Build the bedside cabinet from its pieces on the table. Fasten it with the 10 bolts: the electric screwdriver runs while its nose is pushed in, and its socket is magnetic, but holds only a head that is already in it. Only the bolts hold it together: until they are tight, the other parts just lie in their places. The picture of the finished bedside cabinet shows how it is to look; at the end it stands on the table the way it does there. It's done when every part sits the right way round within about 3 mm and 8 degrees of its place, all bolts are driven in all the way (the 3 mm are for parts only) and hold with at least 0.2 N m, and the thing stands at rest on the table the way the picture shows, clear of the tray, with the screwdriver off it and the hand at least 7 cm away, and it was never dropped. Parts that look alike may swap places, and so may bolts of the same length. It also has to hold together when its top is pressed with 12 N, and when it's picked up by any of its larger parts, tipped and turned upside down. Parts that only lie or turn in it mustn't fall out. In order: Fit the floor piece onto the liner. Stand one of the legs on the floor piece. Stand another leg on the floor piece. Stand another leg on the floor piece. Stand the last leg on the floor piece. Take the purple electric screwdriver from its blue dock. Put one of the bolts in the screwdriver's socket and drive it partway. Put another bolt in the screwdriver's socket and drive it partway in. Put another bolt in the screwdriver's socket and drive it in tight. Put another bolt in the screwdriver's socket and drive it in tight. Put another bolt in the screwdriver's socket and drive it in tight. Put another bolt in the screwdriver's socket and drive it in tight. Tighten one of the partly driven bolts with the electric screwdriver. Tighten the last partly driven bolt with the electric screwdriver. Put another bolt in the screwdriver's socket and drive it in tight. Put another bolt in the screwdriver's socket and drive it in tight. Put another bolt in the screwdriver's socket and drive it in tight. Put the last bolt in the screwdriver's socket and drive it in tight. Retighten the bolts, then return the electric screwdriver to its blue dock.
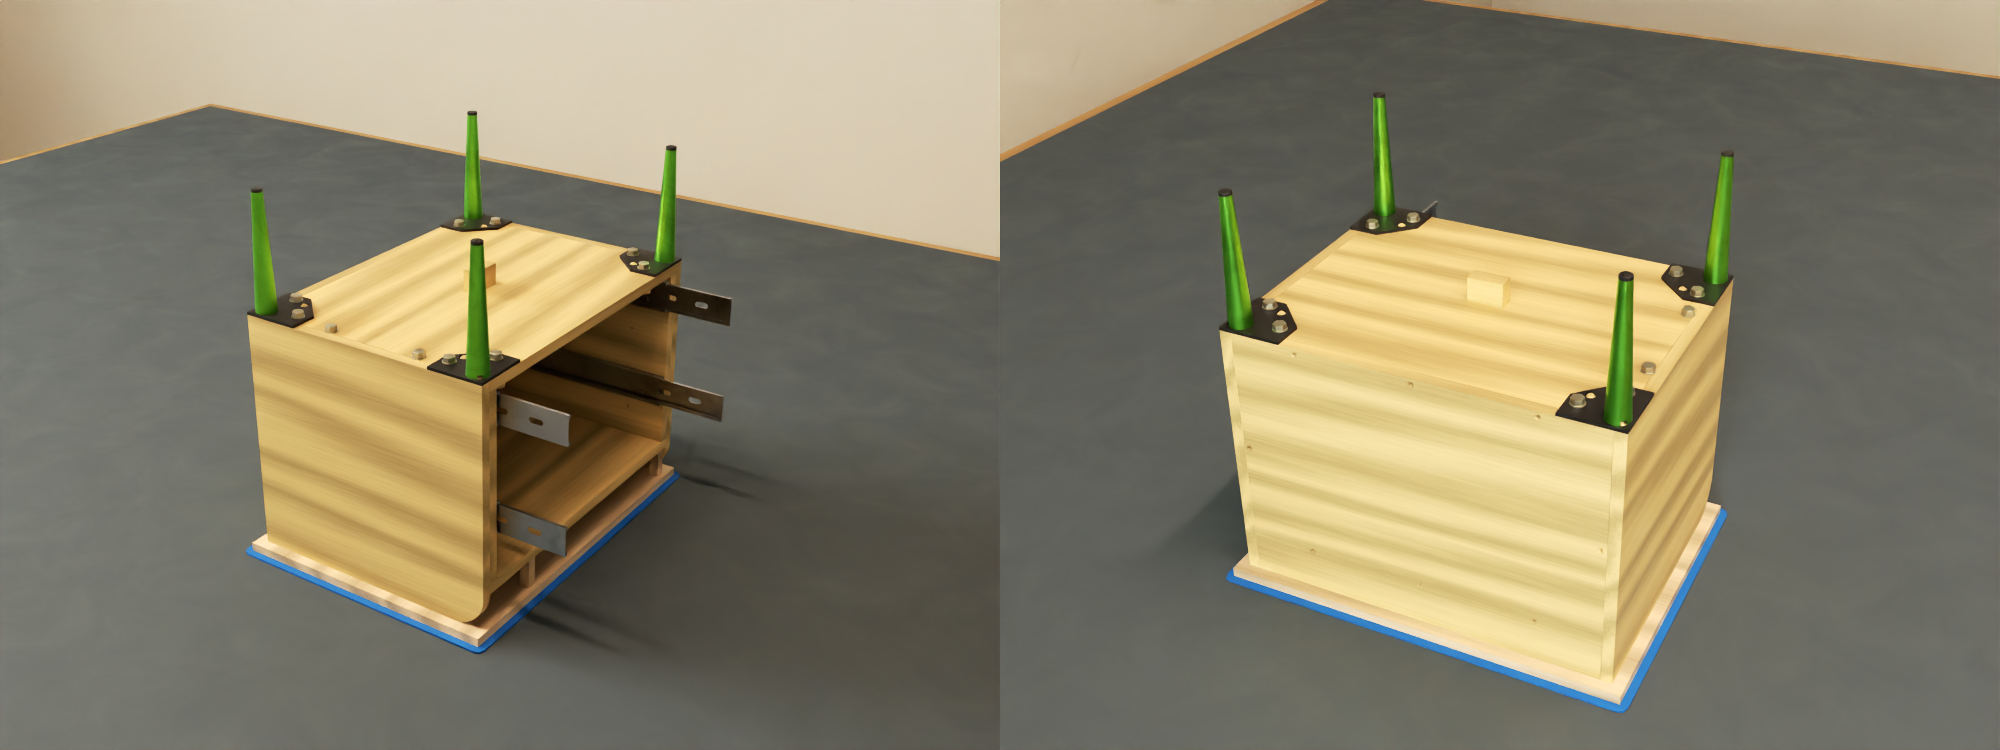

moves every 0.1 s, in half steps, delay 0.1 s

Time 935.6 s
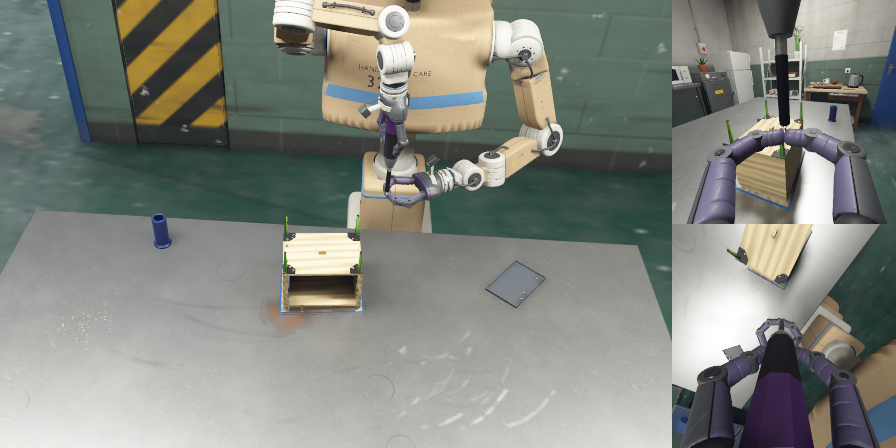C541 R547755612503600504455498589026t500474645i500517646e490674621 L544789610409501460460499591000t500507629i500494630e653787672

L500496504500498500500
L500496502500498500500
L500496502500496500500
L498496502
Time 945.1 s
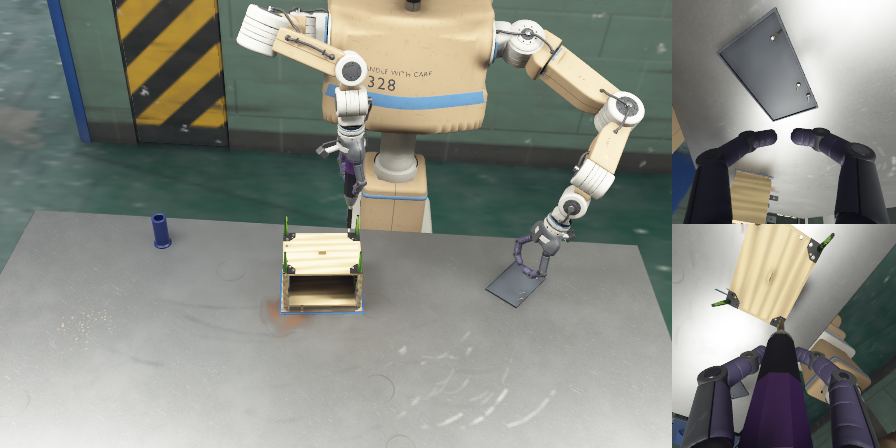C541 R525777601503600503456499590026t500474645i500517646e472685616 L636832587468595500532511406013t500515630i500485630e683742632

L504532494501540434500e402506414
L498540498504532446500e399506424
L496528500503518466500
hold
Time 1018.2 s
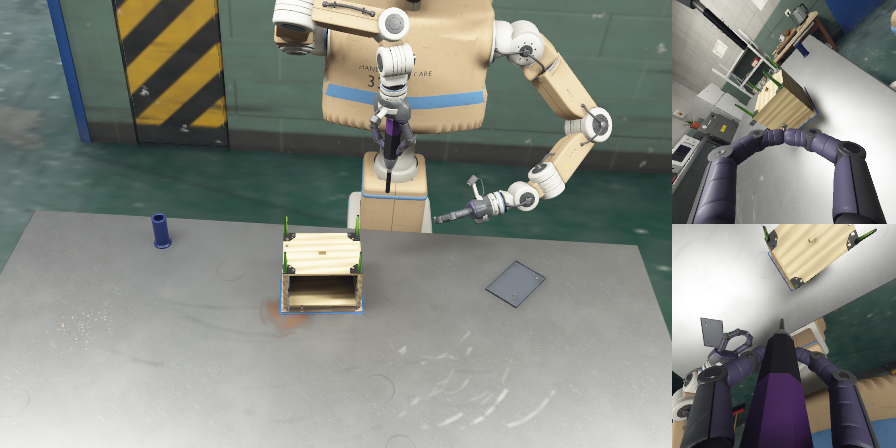C541 R546756612503600505419499559026t500474645i500517646e490673622 L575808610405520478496566575000t500507630i500495631e678770661

L445474522555478532500
L449474524553478534500
L457478520543480530500e466528539
L459482514535484527500
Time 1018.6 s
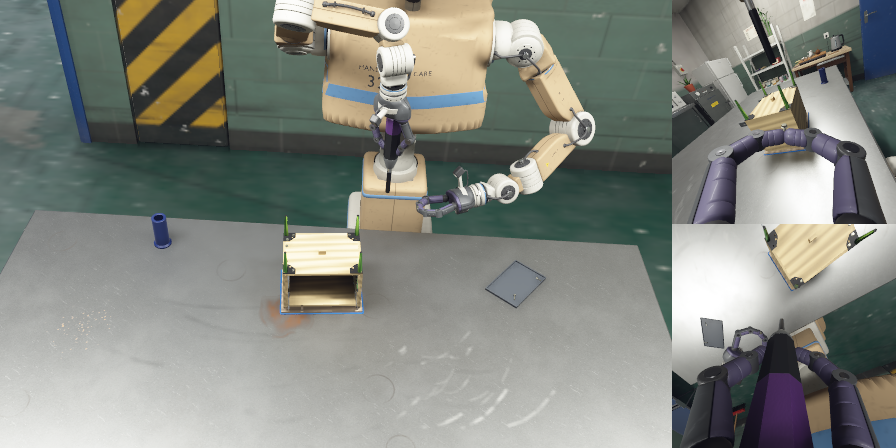C541 R546756612503600505419499559026t500474645i500517646e490673622 L564802614405510469472528592000t500507630i500495631e671777669

L456482508527486523500
R498496502 L450482500521488519500
L439480489512494511500
L435476481506498504500
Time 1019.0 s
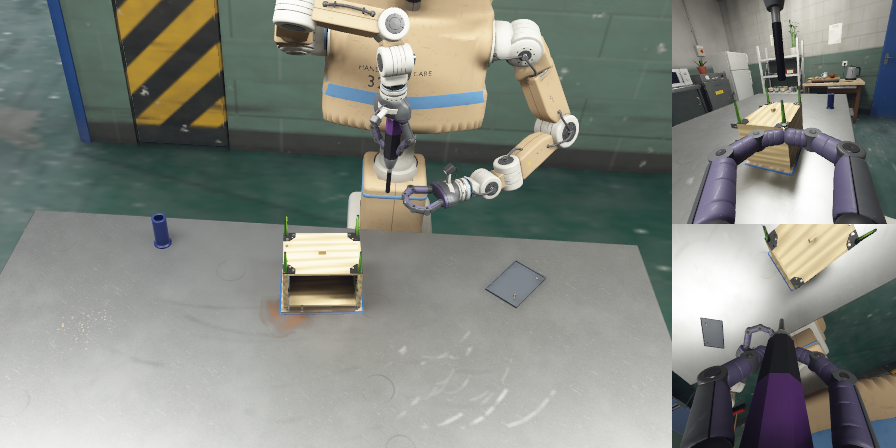C541 R547756612503600505419499559026t500474645i500517646e490673622 L556799614408501460460503592000t500507630i500495631e662782675

L449468482
L468468489
L486478497
hold
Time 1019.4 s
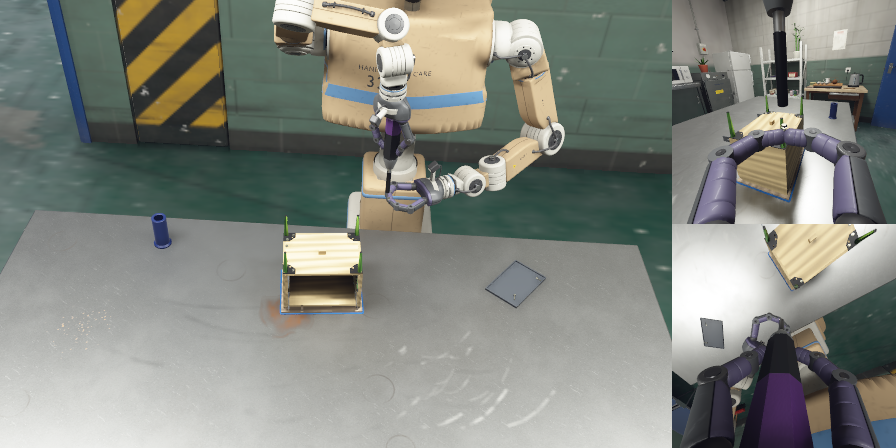C541 R546756612503600505419499559026t500474645i500517646e490673622 L545793610409501459459500591000t500507630i500495631e654786672

hold
hold
L498498502
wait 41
L498494502
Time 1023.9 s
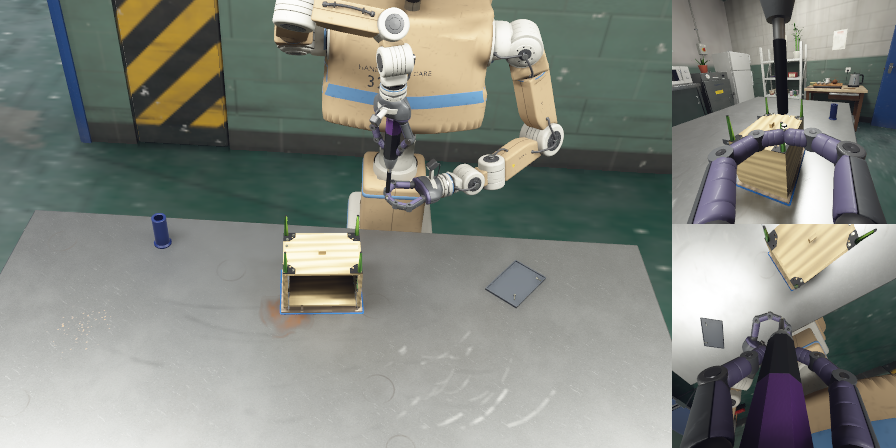C541 R546756612503600505419499559026t500474645i500517646e490673622 L545792610409501460460500591000t500507630i500495631e654786672

L498488500500504500500
L498484500500506500500
L500484500
L500488502
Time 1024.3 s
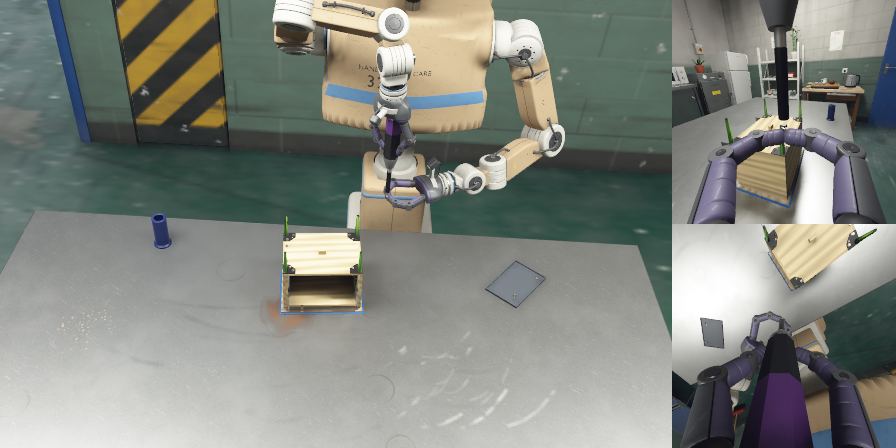C541 R546756612503600505419499559026t500474645i500517646e490673622 L545790610408501462462500592000t500507630i500495631e654786670

hold
L498496502500498500500
hold
L498496502500498500500
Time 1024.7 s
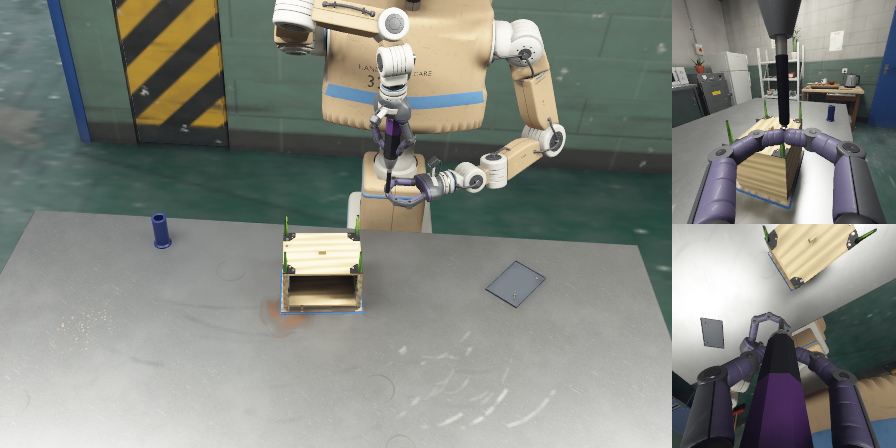C541 R547756612503600505419499559026t500474645i500517646e490673622 L545789610408501461461499592000t500507630i500495631e655786670

L498496502500498500500t500498498
hold
L498496502498498500500
L498494502498496500500
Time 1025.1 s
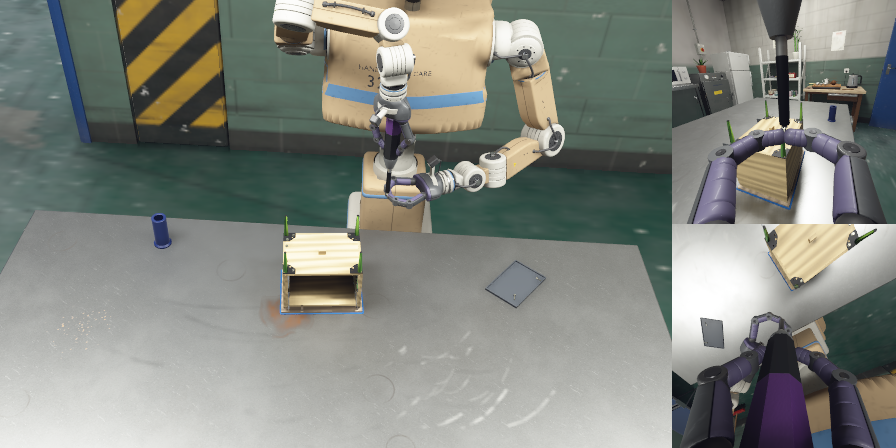C541 R546756612503600505419499559026t500474645i500517646e490673622 L545789610408501460460499592000t500507630i500495630e654786671

hold
L498496504500498500500
L498496504500498500500
hold
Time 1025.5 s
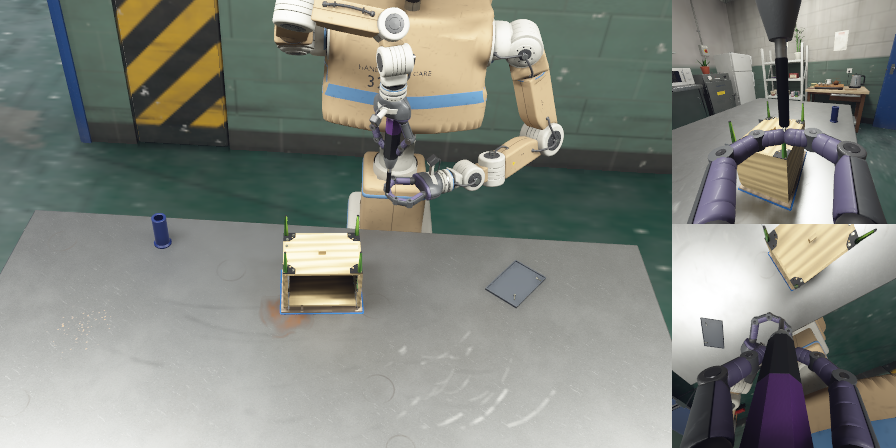C541 R546756612503600505419499559026t500474645i500517646e490673622 L545789610409500458458500591000t500507630i500495630e654786672

L500496502500498500500i500504498
hold
L498496502500496500500
hold
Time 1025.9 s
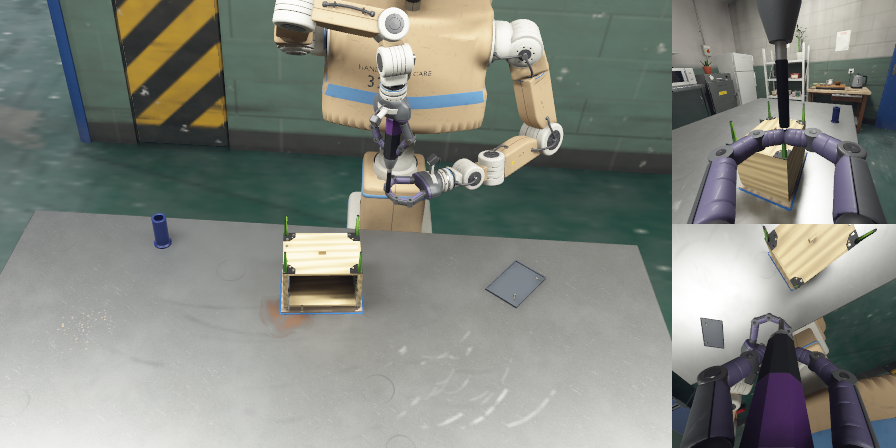C541 R546756612503600505419499559026t500474645i500517646e490673622 L545789610410500457457500590000t500507630i500495630e654786673

L498498502500498500500
L500496502500498500500
hold
L498496502500498500500
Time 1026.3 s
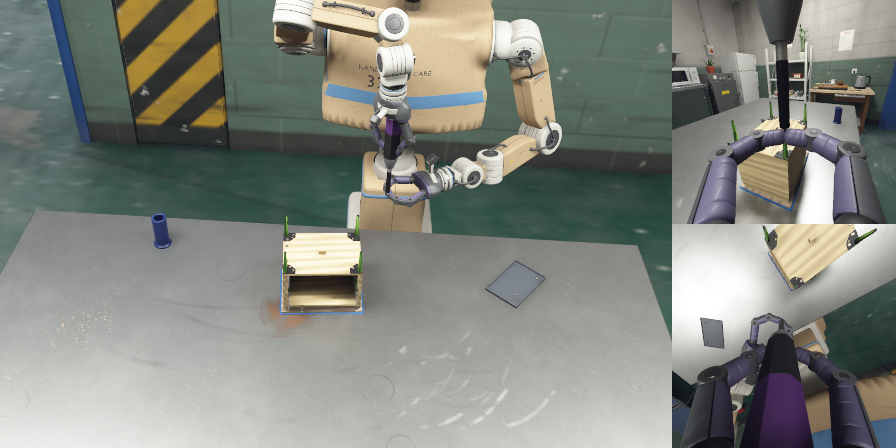C541 R546756612503600505419499559026t500474645i500517646e490673622 L545788610410501455455499590000t500508630i500495630e653787674

L498496502
L498496504500498500500
L498496502500496500500
L498498502
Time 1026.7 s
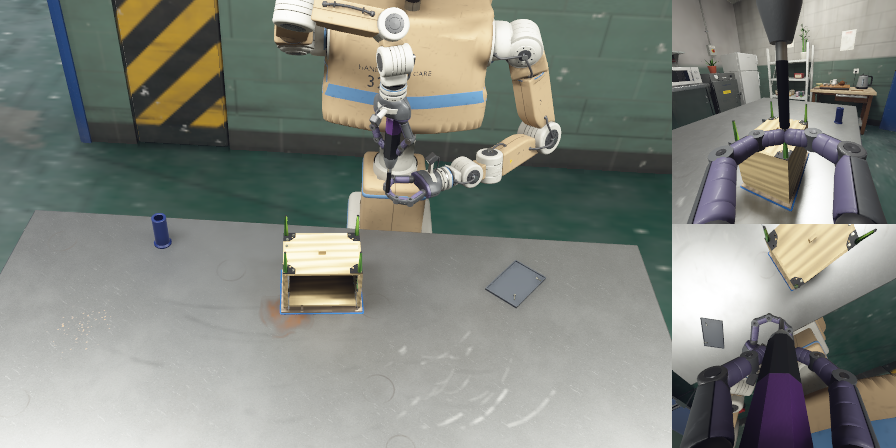C541 R546756612503600505419499559026t500474645i500517646e490673622 L545788610411501454454499589000t500508630i500495630e653787675

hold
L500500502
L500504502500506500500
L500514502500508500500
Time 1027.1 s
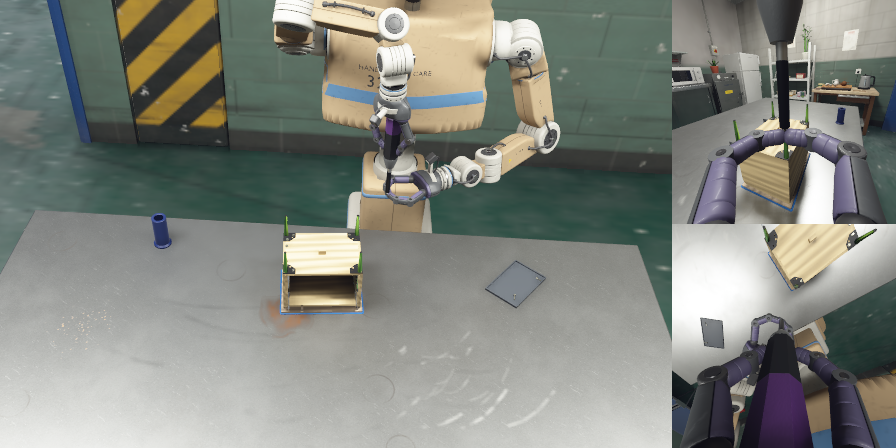C541 R546756612503600505419499559026t500474646i500517646e490673622 L545788610411500454454499589000t500508630i500495630e652787675

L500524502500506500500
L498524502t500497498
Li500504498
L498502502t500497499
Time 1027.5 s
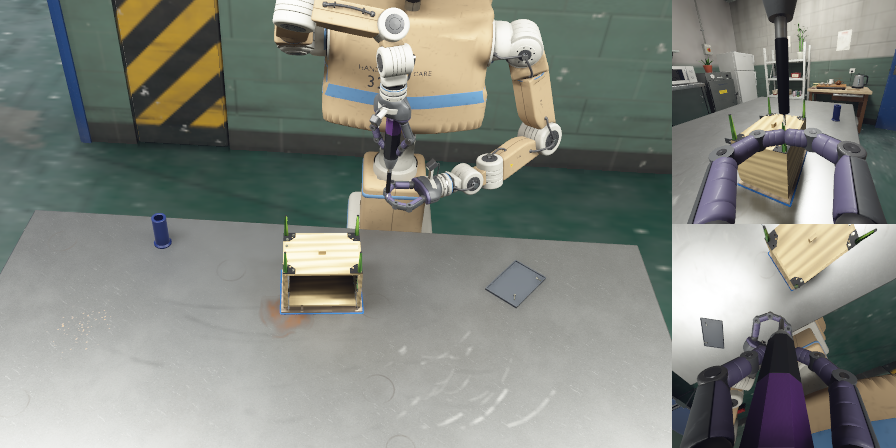C541 R547756612503600505419499559026t500474645i500517646e490673622 L545793610410500457457499590000t500507629i500496630e653787673

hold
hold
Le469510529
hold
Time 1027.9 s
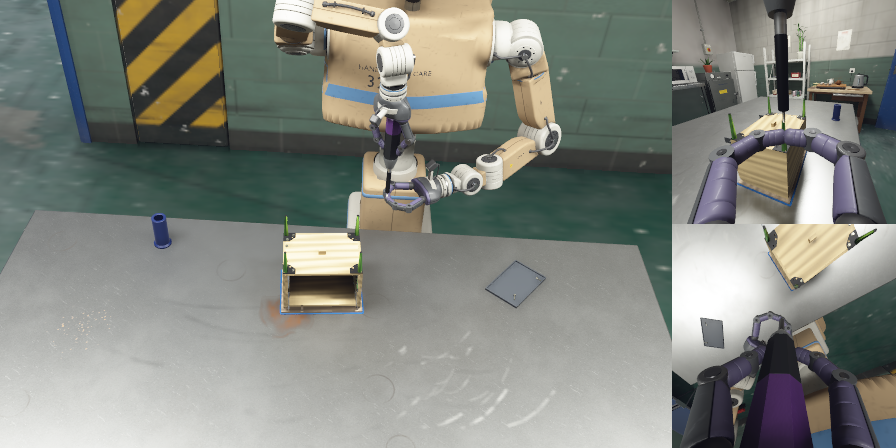C541 R546756612503600505419499559026t500474645i500517646e490673622 L545793610410500457457499590000t500507630i500496630e653787673

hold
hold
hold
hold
